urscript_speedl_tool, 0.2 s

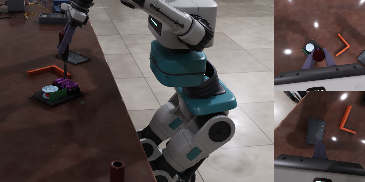R -294 674 1995, -19 96 -18, -63 -26 -73, 0. L -268 580 1622, -41 91 -9, -22 0 98, 37. Base. Camera 758, 2 42 91, 100 -4 0

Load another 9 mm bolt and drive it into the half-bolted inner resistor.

speedl(in_tool([-0.155, -0.103, 0.048, 0.68, -0.51, -0.80]), a=5) # right
rq_move(255) # right
speedl(in_tool([0.000, 0.000, 0.000, 0.00, 0.00, 0.00]), a=5) # left
rq_move(204) # left
set_base([0.000, 0.000, 0.00])
